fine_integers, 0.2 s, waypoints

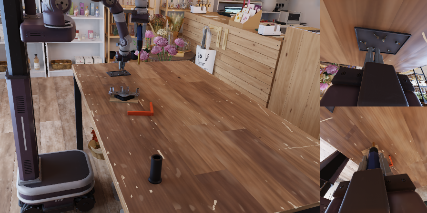R 507 -55 1096, 1 0 -100, 86 -50 1, 34. L 489 275 808, -2 37 -93, -100 -4 0, 8. Base. Camera -26 -1707 1426, 35 84 -40, 93 -36 7
50731,-5508,109616,27208,15613,60,3424,48866,27506,80818,-20571,19735,4035,848,0,0,0

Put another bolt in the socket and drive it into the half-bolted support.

50711,-5488,109740,27227,15648,69,2413,48863,27532,80808,-20598,19741,4026,924,-2,18,0
